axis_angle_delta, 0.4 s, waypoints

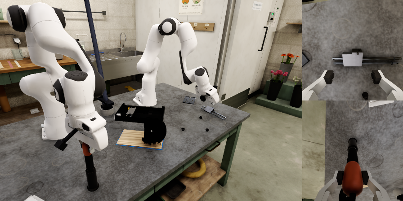R 563 -369 208, 1 -1 -100, -97 -26 0, 34. L 477 607 97, 8 48 -87, 99 -16 0, 74. Camera 1133 -550 649, -69 60 -41, 65 76 2

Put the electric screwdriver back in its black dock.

right position: 0.0 0.0 -0.1; rotation: 0.67 0.74 0.05 0.4; gripper: 5.0
left position: 0.0 0.0 0.0
